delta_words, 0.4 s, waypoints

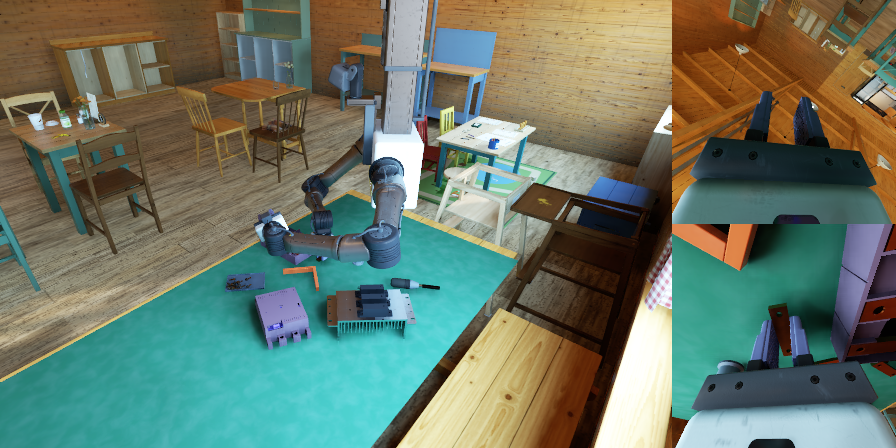R -50 996 1364, 0 100 0, -76 0 66, 18. L -232 702 1177, -32 9 94, -89 33 -33, 30. Base. Camera 1024, 0 53 85, 100 0 0

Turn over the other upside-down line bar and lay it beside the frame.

R right 1 down 14 tipaway 0 close 18 L away 1 tipaway 0 B500500500
